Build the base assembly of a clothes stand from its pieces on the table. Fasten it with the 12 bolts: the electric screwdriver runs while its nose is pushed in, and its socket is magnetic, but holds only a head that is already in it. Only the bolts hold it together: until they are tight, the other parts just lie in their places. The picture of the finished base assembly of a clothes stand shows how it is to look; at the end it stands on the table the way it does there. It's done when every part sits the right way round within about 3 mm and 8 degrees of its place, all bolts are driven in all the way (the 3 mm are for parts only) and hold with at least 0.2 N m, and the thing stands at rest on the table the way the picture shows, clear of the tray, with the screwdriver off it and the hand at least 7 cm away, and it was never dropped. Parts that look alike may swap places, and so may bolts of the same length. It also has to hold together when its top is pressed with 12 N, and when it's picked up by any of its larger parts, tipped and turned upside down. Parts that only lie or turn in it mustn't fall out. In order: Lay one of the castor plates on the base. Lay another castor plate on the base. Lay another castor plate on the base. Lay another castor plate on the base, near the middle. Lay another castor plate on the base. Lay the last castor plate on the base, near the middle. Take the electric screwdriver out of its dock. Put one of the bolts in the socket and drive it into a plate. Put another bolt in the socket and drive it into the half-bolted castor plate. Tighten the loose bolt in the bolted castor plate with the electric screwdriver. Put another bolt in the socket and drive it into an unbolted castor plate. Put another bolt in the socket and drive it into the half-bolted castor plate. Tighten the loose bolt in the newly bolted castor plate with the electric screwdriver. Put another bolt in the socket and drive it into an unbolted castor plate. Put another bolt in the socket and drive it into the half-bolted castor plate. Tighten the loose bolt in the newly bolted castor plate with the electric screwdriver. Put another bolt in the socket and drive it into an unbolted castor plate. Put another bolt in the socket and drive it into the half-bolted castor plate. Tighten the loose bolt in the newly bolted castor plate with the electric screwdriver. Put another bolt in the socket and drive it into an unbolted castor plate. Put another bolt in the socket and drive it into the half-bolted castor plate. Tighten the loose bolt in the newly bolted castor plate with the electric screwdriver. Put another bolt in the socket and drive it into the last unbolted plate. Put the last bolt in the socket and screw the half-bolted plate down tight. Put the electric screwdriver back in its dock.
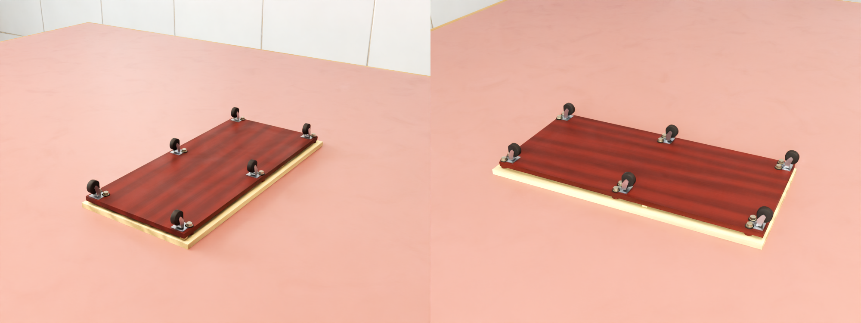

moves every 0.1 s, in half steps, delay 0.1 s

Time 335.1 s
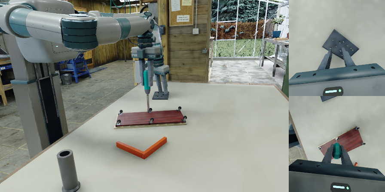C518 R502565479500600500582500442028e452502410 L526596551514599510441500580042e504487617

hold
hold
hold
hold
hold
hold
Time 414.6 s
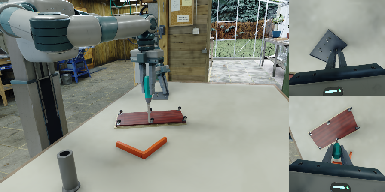C518 R502566449500600500582501442028e438502394 L531601560522594473576501565014e485504649

R497500503
R493500502
R494498500
R496498499
R499498498 L498498499501500498497
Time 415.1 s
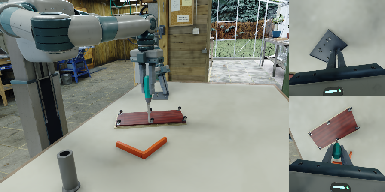C518 R502566450500600499581499442028e438501394 L531601560521594473576501564006e485504649

hold
hold
hold
hold
hold
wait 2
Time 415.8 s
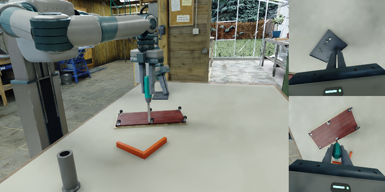C518 R502566450500600500582500442028e438502394 L531601560522594473576500565006e485504649

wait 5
L498494499
L496484499500498500500
L495478503502490501500
L490480507501474502500
L486486513501454502500
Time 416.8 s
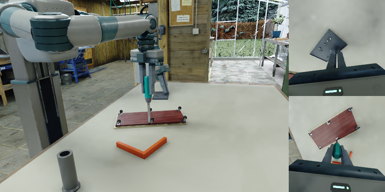C518 R502566450500600500582500442028e438502394 L531599560523594475573500568006e484503650

L484492520502434501500
L482496520500428500500
L484500518501436498500
L488504513499452498500
L491508508
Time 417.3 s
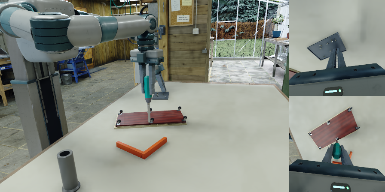C518 R502566450500600500582500442028e438502394 L528598564531594486540500592006e484507650

L494510505
L495512503500494500500
L498510501
hold
L498502499
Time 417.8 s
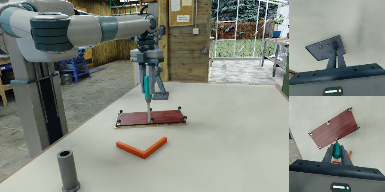C518 R502566450500600500582500442028e438502394 L527601565532594488534501594006e483508649

hold
hold
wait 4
L498498499501500498504
hold
hold
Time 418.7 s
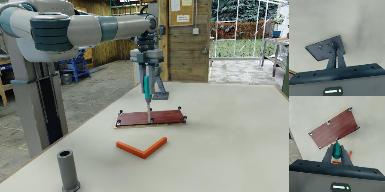C518 R502566450500600500582500442028e438502394 L527601565532594488534500594010e483509649

L498494499500500500500
L498486501500500500503
L500480500501500502500
L500478500503500505511
L503482497504500514500
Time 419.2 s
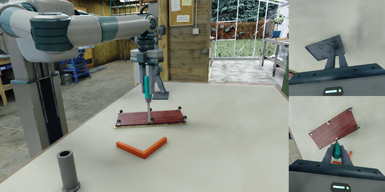C518 R502566450500600500582500442028e438502394 L527599565532594489534500594024e484508649

L506488495508500523510
L508492494511500528500
L509492492511500532508e542482450
L506490493512500531500
L506490493511500528500
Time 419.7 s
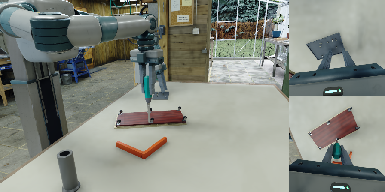C518 R502566450500600500582500442028e438502394 L529598564516598494534500594042e490505642

L503490497508500521500
hold
hold
hold
L498498499
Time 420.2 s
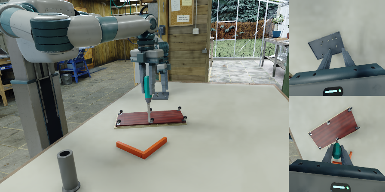C518 R502566450500600500582500442028e438502394 L530597563505600498534500594042e492503638

hold
hold
hold
hold
hold
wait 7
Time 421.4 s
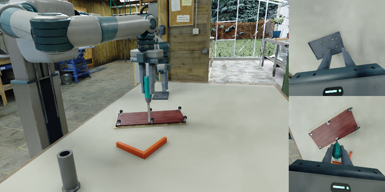C518 R502566450500600500582500442028e438502394 L530597563505600498534500594042e492504638

hold
hold
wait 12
L498500501500498500473
L495506503500496500500
L493510504500494500469
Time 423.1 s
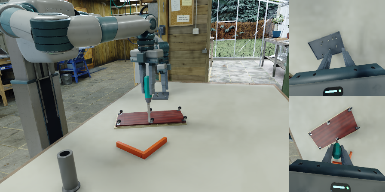C518 R502566450500600500582500442028e438502394 L530597564505600498533500594025e492504638

L493514504500494500500
L493514502
L496514501
L498514499
L498512499
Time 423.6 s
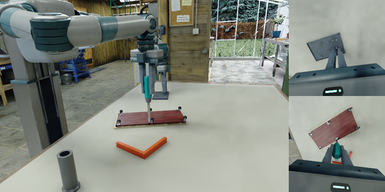C518 R502566450500600500582500442028e438502394 L529599564505600498531500595009e492505638

L498510499
L496506499
L496504501
L496502501
L498502501
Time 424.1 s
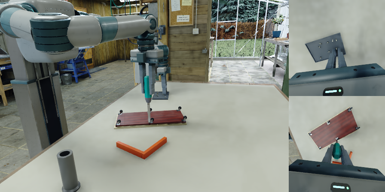C518 R502566450500600500582500442028e438502394 L529602564505600498531500595009e492506638

hold
L498502501500500500503
L498502501500500500503
L498502501500500500496
hold
hold
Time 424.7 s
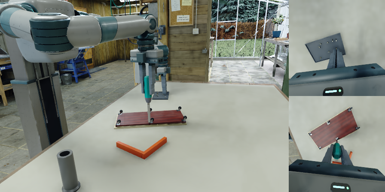C518 R502566450500600500582500442028e438502394 L529602564505600498531500595003e492506638

hold
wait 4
L498502501500500500495
hold
hold
hold
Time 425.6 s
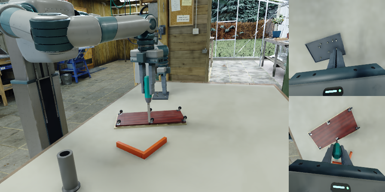C518 R502566450500600500582500442028e438502394 L529602564505600498531501595003e492506638

hold
hold
hold
hold
hold
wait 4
